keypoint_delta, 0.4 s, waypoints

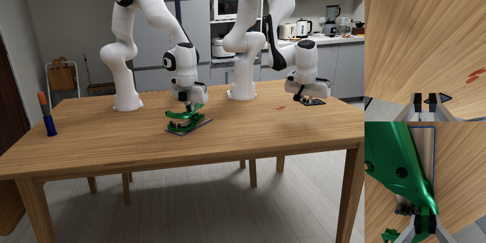R 7 409 1151, 1 100 0, 72 -1 -69, 10. L 570 429 1199, 19 96 18, -68 0 73, 11. Camera 519, -3 38 92, 100 7 0

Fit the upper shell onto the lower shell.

R500519501509499495496499509 L579498584467507479477507491
